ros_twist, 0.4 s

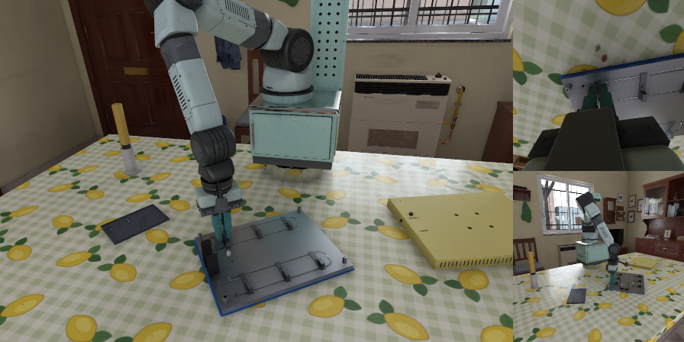R 416 -105 790, 0 1 -100, -60 80 0, 11. Camera 1001 154 1282, -85 -25 -46, -26 96 -4

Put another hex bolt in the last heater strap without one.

twist: {linear: {x: 0.001, y: -0.001, z: 0.040}, angular: {x: -0.01, y: -0.01, z: 0.02}}
gripper: {position: 0.011}
